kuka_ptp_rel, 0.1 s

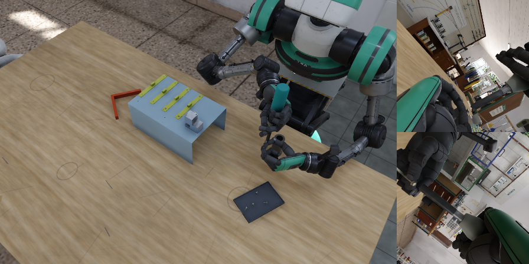R joints 73 17 -48 113 24 -61 -57, 603 73 322, 99 2 -11, -4 99 -14, 0, tips 15 51 120, 23 45 124, 5 37 118, -10 39 72, -22 38 69. L joints 24 22 -9 107 106 -43 29, 542 59 198, -11 -97 22, -99 11 -1, 0, tips 18 -39 106, 19 -52 107, 6 -44 68, -10 -41 61, -22 -40 55. Torso joints 158. Base. Camera 1146 260 1013, -50 -38 -78, -60 80 -1

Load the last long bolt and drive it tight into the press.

L: PTP_REL {A1 -0.43, A2 -0.39, A3 0.15, A4 -0.52, A5 0.39, A6 -0.37, A7 -1.14}
